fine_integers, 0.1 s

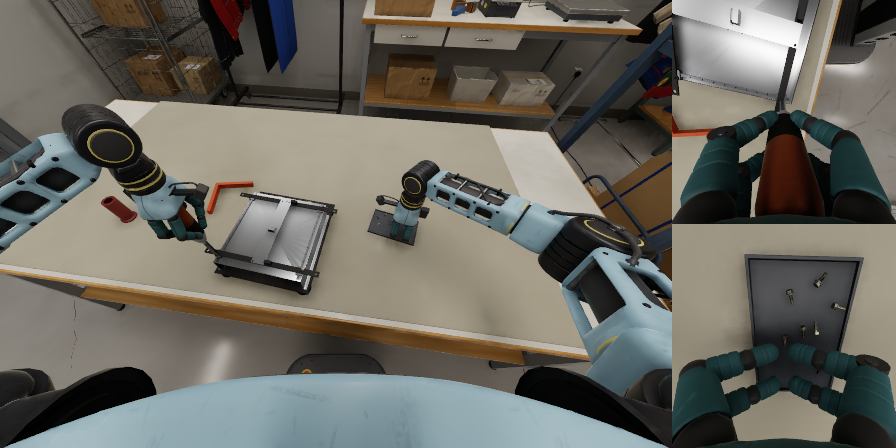R 514 -200 14, 0 0 -100, 94 -33 0, 8, tips 19 -12 109, 19 12 109, -19 12 109, -19 -12 109. L 391 312 204, -2 -1 -100, -100 0 2, 11, tips 19 14 130, 19 -13 130, -19 -4 129, -19 5 130. Base. Head 0 55. Camera 125 0 607, 57 0 -82, 0 -100 0
51361,-20037,1414,25596,18194,-4,774,1858,-1227,10910,1857,1167,10909,-1857,1187,10907,-1857,-1171,10907,39078,31151,20446,22062,-22026,-96,1106,1931,1388,13001,1857,-1338,13032,-1857,-421,12881,-1857,549,12959,0,0,0,-7,9613

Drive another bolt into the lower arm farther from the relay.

51381,-20012,1403,25594,18192,-13,798,1858,-1210,10946,1857,1188,10924,-1857,1209,10942,-1857,-1192,10942,39091,31088,20783,22024,-21998,-126,18,1632,-310,12206,2857,1263,11632,-1257,2876,10086,-1857,-2354,10958,-6,-13,-1,-12,9612
